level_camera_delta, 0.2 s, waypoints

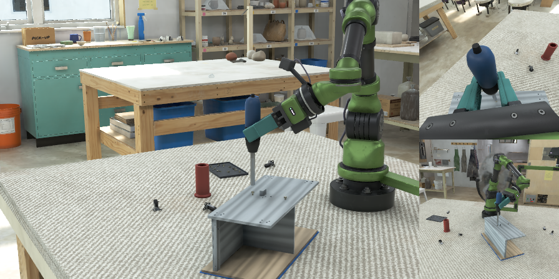R 88 275 1229, -80 53 28, 33 0 94, 33. Camera 540, 0 23 97, 100 2 0

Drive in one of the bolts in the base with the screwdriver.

R501508500500500500467
